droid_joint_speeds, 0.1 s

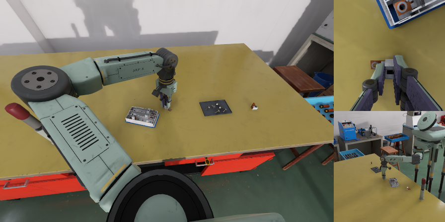R joints -48 106 95 110 -104 -80 -15, 693 -58 33, 0 0 -100, 71 71 0, 12. Torso joints 575. Base. Camera 232 -8 539, 63 -7 -77, -11 -99 0

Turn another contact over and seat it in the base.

[-0.01, 0.04, -0.08, -0.02, -0.07, -0.07, 0.02, 1.00, 0.000, 0.000, 0.000, 0.00]
